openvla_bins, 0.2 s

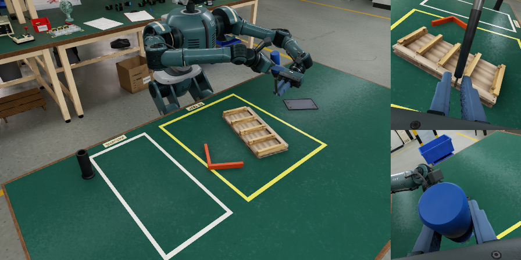R 335 -260 1179, 85 9 52, 34 66 -67, 35. L 365 -168 1290, -66 71 -24, -69 -43 59, 14. Base. Camera 1535, -1 -80 -60

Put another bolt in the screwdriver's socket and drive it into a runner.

128 128 128 128 128 128 3 128 128 128 128 128 128 33 128 128 128
